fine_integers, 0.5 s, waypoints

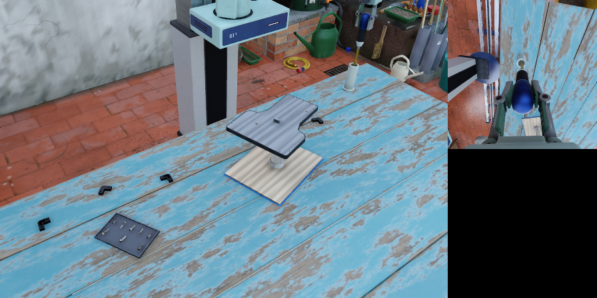R 456 313 284, 0 2 -100, 98 17 1, 34. Base. Camera 1346 -913 878, -63 43 -65, 56 83 0
45603,31331,28447,-20109,-23993,-276,3418,0,0,0

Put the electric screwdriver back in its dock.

45548,31308,20593,-20111,-23996,-292,2434,0,0,0
